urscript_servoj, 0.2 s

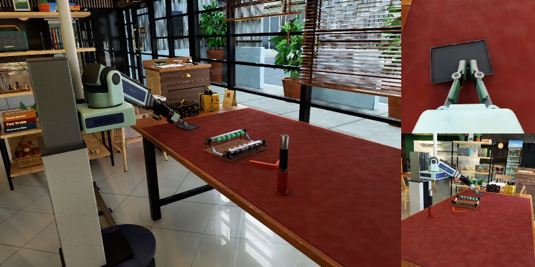R joints -33 61 19 19 -57 -27 -105, 593 248 29, 77 3 -64, 4 -100 0, 9. Torso joints 685. Base. Camera -264 -1492 593, 46 83 -31, 87 -50 -4
servoj([-0.5687, 1.0720, 0.019, 0.019, -0.9915, -0.4794, -1.8367])
rq_move(232)
set_torso([0.685])
set_base([0.000, 0.000, 0.0000])

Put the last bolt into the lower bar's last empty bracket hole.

servoj([-0.5321, 1.1364, 0.012, 0.012, -0.8365, -0.4924, -2.0150])
rq_move(233)
